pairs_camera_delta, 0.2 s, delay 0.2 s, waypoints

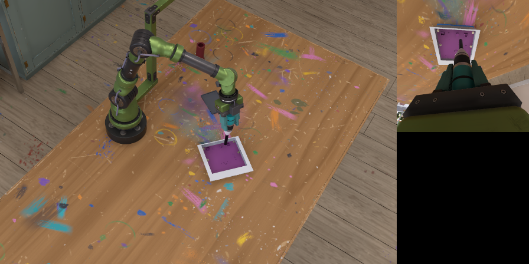R 119 -30 1830, 8 74 67, 85 -40 34, 40. Camera 1657, 6 -58 -81

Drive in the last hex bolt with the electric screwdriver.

position x=-42 y=+27 z=-25 rotation rx=+1.3 ry=-15.6 rz=-21.4 grip=-9
